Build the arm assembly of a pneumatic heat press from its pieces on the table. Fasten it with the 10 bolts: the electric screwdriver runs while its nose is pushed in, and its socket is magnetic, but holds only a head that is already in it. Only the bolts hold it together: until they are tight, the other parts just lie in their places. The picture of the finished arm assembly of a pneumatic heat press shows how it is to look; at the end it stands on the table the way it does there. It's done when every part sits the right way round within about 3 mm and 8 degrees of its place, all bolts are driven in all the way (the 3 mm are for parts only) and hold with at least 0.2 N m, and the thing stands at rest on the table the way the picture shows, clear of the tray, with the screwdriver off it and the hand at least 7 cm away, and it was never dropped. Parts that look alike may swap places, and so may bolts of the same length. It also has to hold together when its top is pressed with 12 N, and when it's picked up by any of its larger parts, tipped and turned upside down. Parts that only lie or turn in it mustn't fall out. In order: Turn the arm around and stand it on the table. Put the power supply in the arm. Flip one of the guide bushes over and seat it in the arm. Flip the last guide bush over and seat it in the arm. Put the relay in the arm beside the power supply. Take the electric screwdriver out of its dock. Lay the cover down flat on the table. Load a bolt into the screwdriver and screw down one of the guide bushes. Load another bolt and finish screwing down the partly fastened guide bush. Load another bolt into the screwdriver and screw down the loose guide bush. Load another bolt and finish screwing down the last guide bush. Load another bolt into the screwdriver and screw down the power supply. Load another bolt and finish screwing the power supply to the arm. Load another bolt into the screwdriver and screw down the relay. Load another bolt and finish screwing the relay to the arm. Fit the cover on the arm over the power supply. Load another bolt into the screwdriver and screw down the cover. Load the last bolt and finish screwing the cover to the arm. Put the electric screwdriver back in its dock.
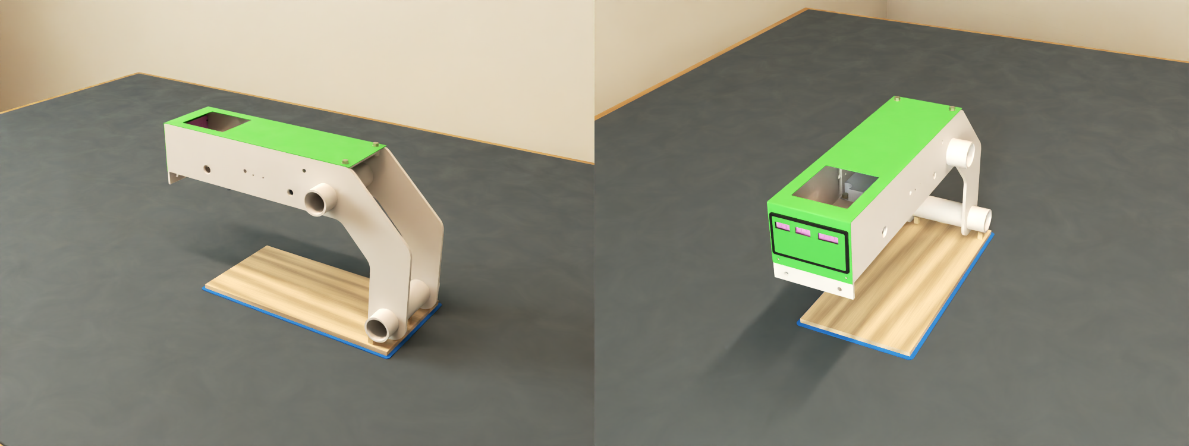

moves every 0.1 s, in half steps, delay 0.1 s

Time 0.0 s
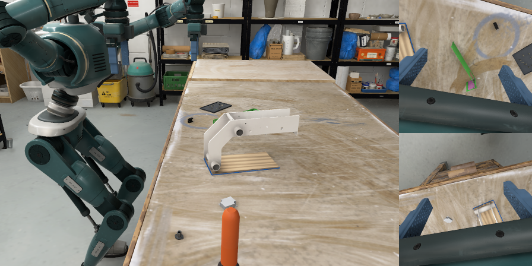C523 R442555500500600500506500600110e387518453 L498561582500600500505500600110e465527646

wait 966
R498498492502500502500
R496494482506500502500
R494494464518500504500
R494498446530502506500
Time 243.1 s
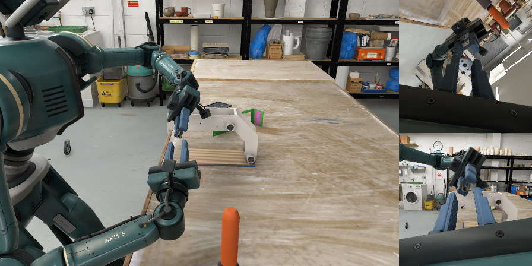C523 R488587442505464593596477487026e416617362 L488584450495535407549419467019e455556568

R506494484486496512524 L502500532514490508500
R510492470476496522500 L503498558526482514500
R513490458468494532500 L503496580536476520500
R519488448463494540500 L507492600542468523500
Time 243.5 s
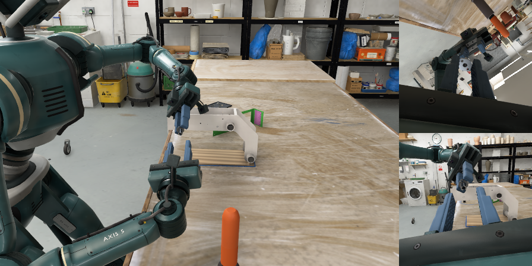C523 R490586437506477597599488491043e419609352 L489584459501547412558428462019e449546573

R521484442457496545500 L507492612548462525500
R523482440455500547500 L508494618550458523500
R523482440455502547500 L508494620548456521500e446460523
R523486440455506547500 L508496620546452517500
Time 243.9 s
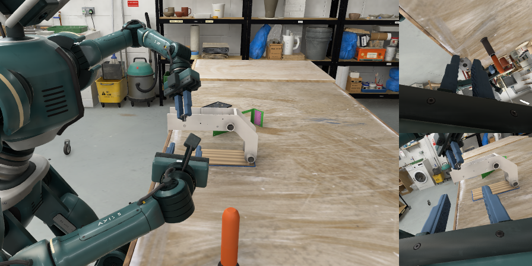C523 R495583425506510599598518492050e425590337 L490583482512574434579453462019e437535579

R523486436455512547500 L510498622546450513500
R523484434455516547500 L510506622546448511500
R523484434455518545500 L510518614542452507500
R523484434455522541500 L507536592536458504500
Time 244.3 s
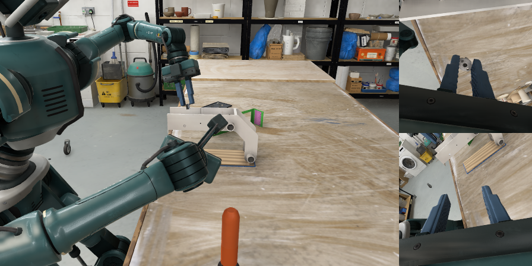C523 R500580412505544590586544474050e431574332 L493584507523592467594470482019e429534582

R521484432453526539500 L505552568528466502500
R521484430454528537500 L503564538518480502500e506520502
R523482430454532535500 L500566518510490502500
R525482432454534533500 L500556504504496500500
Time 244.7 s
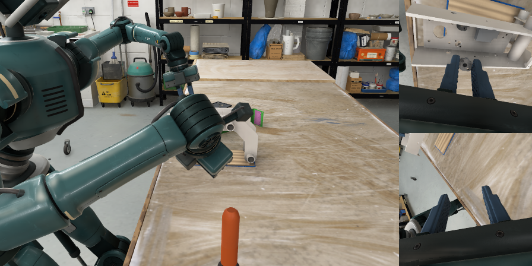C523 R504577397504572569563552442050e437563333 L494595519526596489596474497019e430538583

R525480430452536529500 L498542498
R525484428452538525500 L498528496
R525486426452540521500 L500516498
R525490426454542519500e520446516
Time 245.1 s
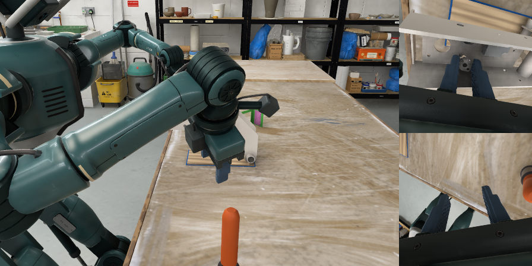C523 R509574381502592540534537413050e444553337 L494603519526596490596474497019e431539582

R523496430454542515500e512438512 Le500506502
R519502436458538511500
R513508448464532506500e506466510
R510508468476522502500
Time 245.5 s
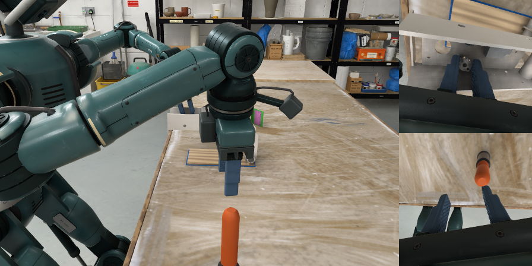C523 R514573366500600509503509400050e446542339 L494604519526596490596474497019e431540583

R504508478484514500500e500482504
R502506490 Le500500500
hold
R500500502500500500500
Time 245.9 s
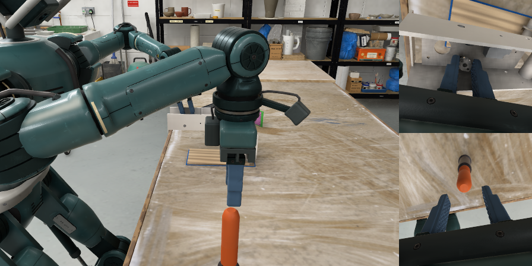C523 R515574362500600499495499400050e446539340 L494603519526596490596473497019e431540583

hold
hold
hold
hold
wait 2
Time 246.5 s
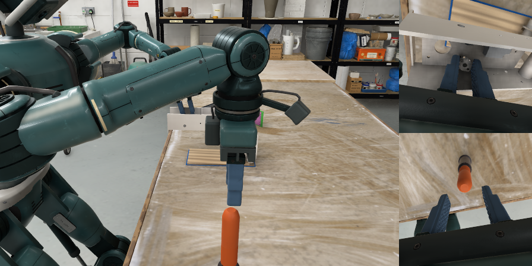C523 R514574362500600499495499400050e446539340 L494604519526596490596474497019e431540583

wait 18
L500502498
L500504498
L498506496
L498506496500498500500
L500506498
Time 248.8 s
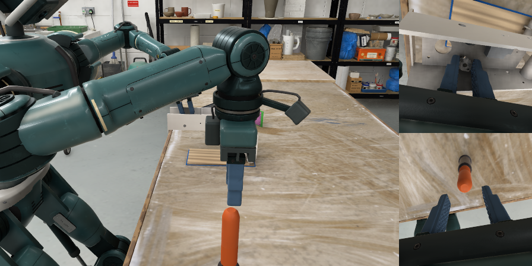C523 R514574362500600499495499400050e446539340 L493605519526596490596474498019e432540582

L500504498
hold
hold
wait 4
L500502500
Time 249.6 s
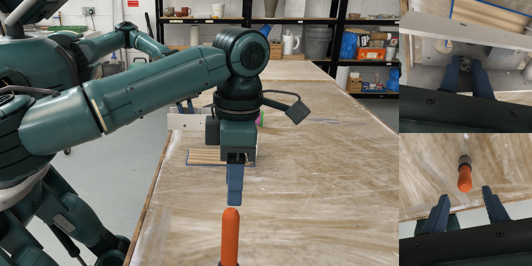C523 R514574362500600499495499400050e446539340 L494605519526596490596473498019e432540582

L500504500
L498506500
L496506500
hold
L496504500
hold
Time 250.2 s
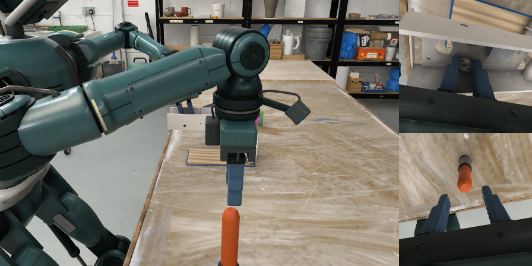C523 R515574362500600499495499400050e446539340 L493606519527596490596473498019e431540582

L496504500502500508500
L498504500504500516500
L498506500506500520500
L498506500506500520500
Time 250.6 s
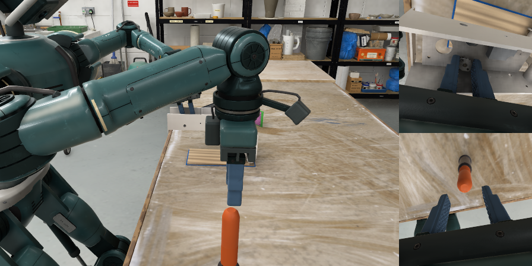C523 R515574362500600499495499400050e446539340 L494606519519598493598481498019e435538580

L498506500506500520500
L498504500506500520500
L500504500508502520500
L500504500506502518500
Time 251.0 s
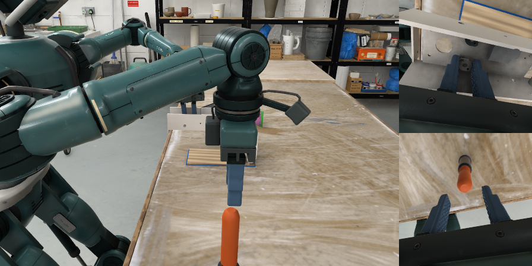C523 R515574362500600499495499400050e446539340 L494606518506600497600494497019e442536576

L500504500504500512500
hold
L500502500
L498504500
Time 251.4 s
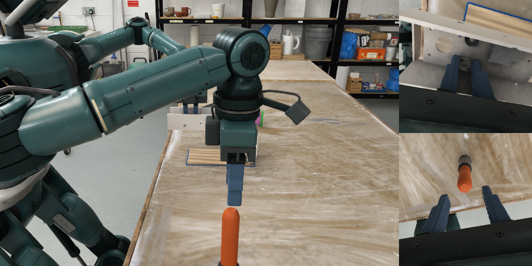C523 R514574362500600499495499400050e446539340 L494607518501600499600499497019e444535574

hold
L498504500
hold
hold
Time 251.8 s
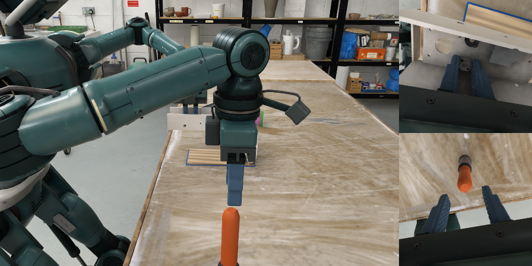C523 R515574362500600499495499400050e446539340 L494608518501600499600499497019e445535575

L500502500
hold
L498502500
L498502500
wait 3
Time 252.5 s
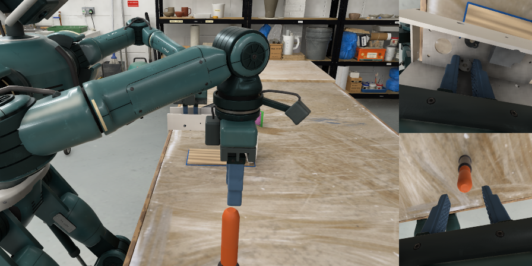C523 R515574362500600499495499400050e446539340 L494608518501600499600499497019e445535574

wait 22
L498502500498500502500
L498504500496498502500
hold
hold
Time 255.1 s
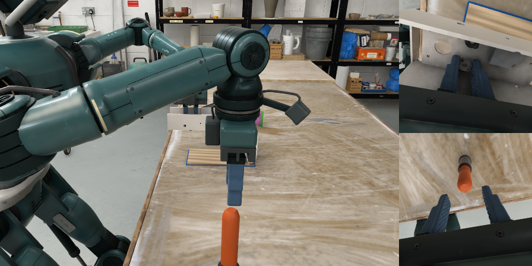C523 R515574362500600499495499400050e446539340 L494608518500600497600500498019e444536575

L498502500500500502500
L498504500
hold
hold
L498504500
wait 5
L498504500500500502514
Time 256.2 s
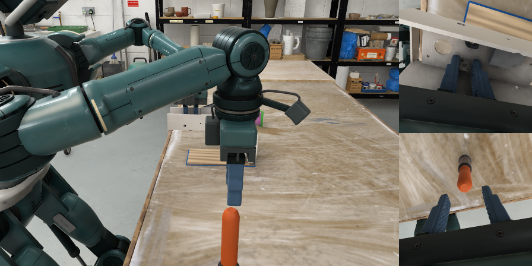C523 R514574362500600499495499400050e446539340 L494609518500600497600500498019e444536575

L498504500500500502508
hold
hold
hold
hold
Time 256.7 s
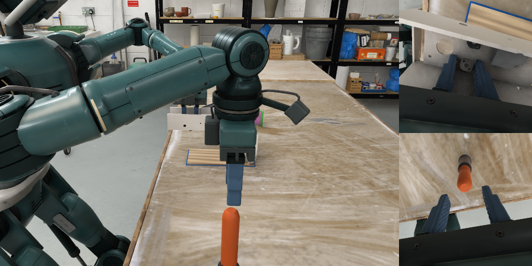C523 R514574362500600499495499400050e446539340 L494609518499600497600501498027e444536575

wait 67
L504504500
L504498500
L504490500
L502472500
L500456502
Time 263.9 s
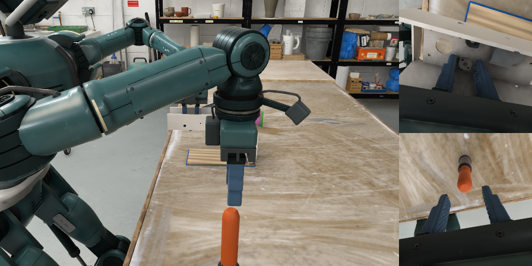C523 R515574362500600499495499400050e446539340 L494606518499600497600501498027e444535575

L500444506
L502438512502498502511
L504442530508492506500
L505456552512488508500
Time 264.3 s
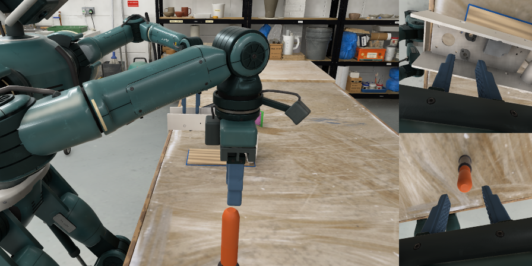C523 R514574362500600499495499400050e446539340 L494594522497600500600503500038e442532575

L509478576516482510500
R500500500 L511496594518480514500e492496504
L511512604520478514500
L511520604522478514500
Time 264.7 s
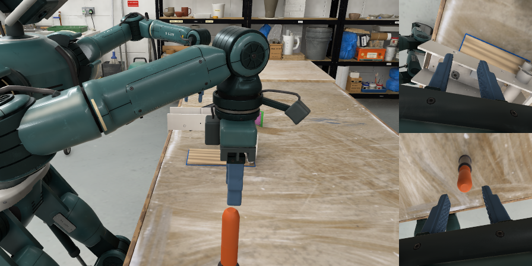C523 R515574362500600499495499400050e446539340 L497592540488599511598510515038e440532576

L509528606524478512500
L509530606526478512500
L509536604526480510500e514506494
L511542600526480510500
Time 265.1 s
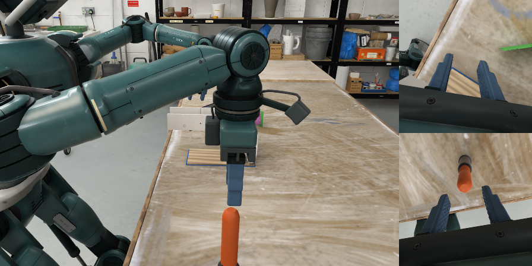C523 R514574362500600499495499400050e446539340 L499598563477594525593515533038e442534576

L509546598526480508500
L505552596526480508500e522530492
L503556594528480506500
L501562590528482506500e530544486
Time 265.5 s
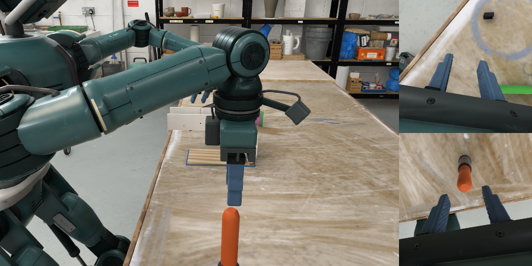C523 R514574362500600499495499400050e446539340 L500609584466586537586512549038e447539574

L501568584528482506500
L497572576528484506500e534556478
L495570562528486504500
L491566546524488502500
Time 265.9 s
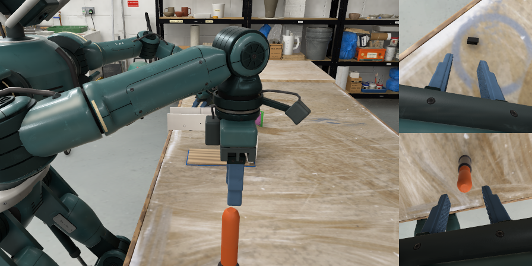C523 R514574362500600499495499400050e446540340 L499623600457576549579505562038e454550569

L494550528518492500500
L496532516512494500500
L498516508
L500506502
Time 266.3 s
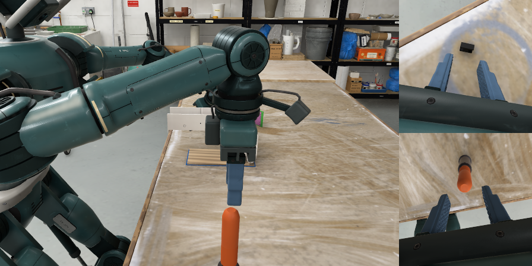C523 R515574362500600499495499400050e446540340 L498631605454571553575500566038e457556566

hold
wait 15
L498502502
L496506504
L494510508
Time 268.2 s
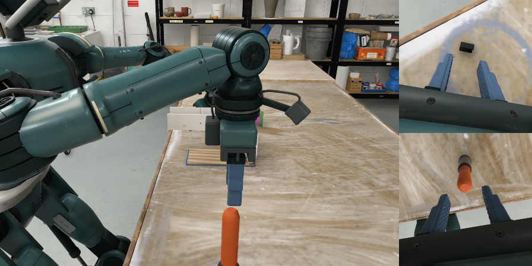C523 R514574362500600499495499400050e446540340 L498631605454571553575499566038e457556566

L490514512e492516506
L486520516
L482526520
L484526518
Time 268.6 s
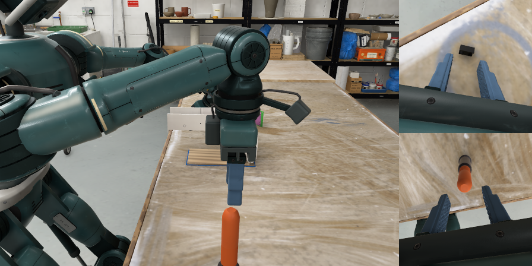C523 R514574362500600499495499400050e446539340 L495635608454571553575499566038e455559567

L486520518
L492514512
L494510508
hold
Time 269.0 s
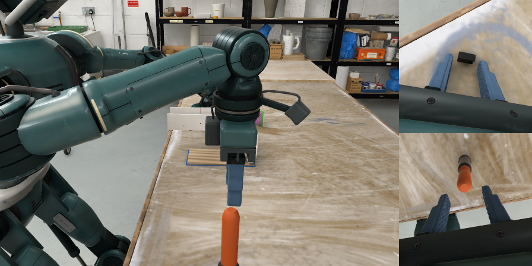C523 R514574362500600499495499400050e446539340 L493639611454571553575499566038e454561568

hold
L500502500500500500462
hold
hold
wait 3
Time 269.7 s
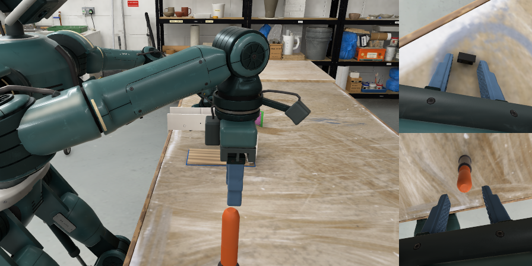C523 R514574362500600499495499400050e446539340 L493639611454571553575499566036e454561568

L500502502
hold
hold
hold
hold
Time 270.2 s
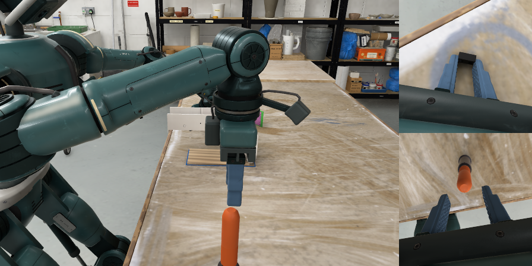C523 R514574362500600499495499400050e446539340 L493639611454571553575500566023e454561568

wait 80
L500500502
L500494502
L500488500
L500474498496502502500
L500464494490502502500
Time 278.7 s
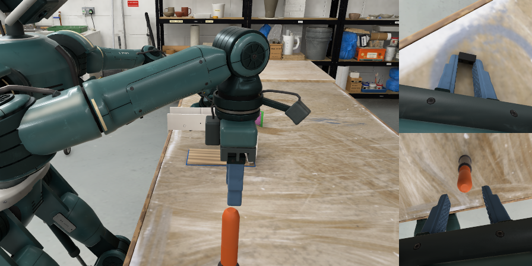C523 R515574362500600499495499400050e446539340 L493636611454571553576500565023e453559569

L498462486476506504500
L496466474464508506500
L496476464450512509500
L493484456442516509500
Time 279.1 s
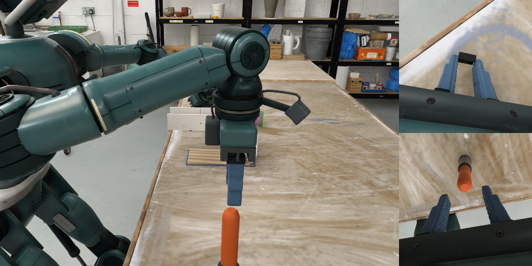C523 R514574362500600499495499400050e446539340 L492629606454581537579519558023e449554573

L493490452436520505500
L493494448436520501500
L495498446436520497500
L495500444436522493500
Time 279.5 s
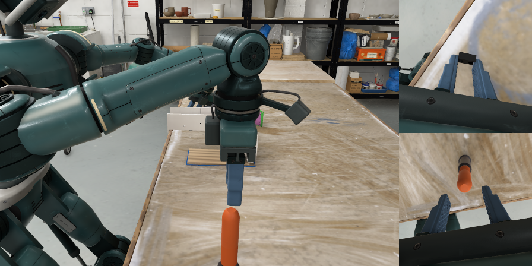C523 R514574362500600499495499400050e446539340 L491628594456590503586541531023e446554575

L495504446438522487500
L495508446438522485500
L495510446440522481500
L497512448442522477500
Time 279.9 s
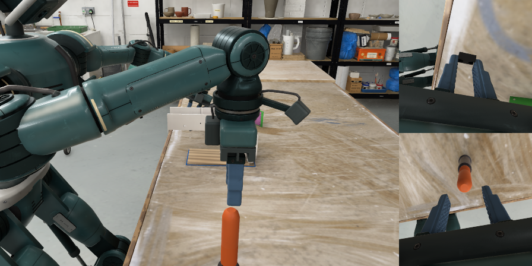C523 R515574362500600499495499400050e446539340 L490628582463588469593538498023e442557578

L497516450442520473500
L499520454444518471500
L501524462452514471500
L502526472462512475500
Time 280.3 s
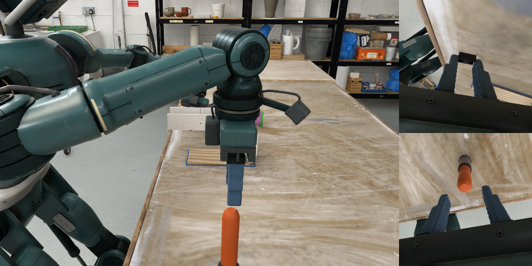C523 R514574362500600499495499400050e446539340 L489632573475576441596512475023e439562578

L500526484476508482500
L500524494488504490500
L500518498494500496500
L500512500
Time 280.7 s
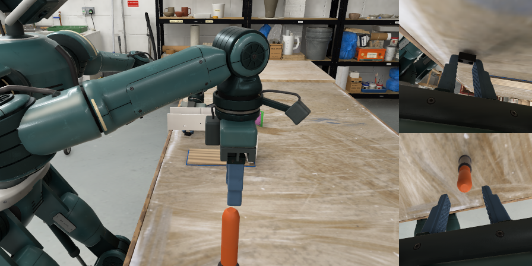C523 R514574362500600499495499400050e446539340 L489636571479570432595500470023e441567576

L500506500500500500500
hold
hold
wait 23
L500506500502500500515
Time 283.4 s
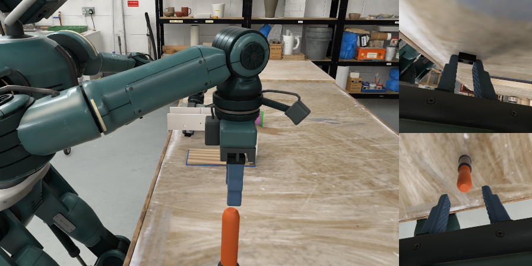C523 R514574362500600499495499400050e446539340 L489636571479570432596500470023e441567576

L500506500502500500514
hold
hold
hold
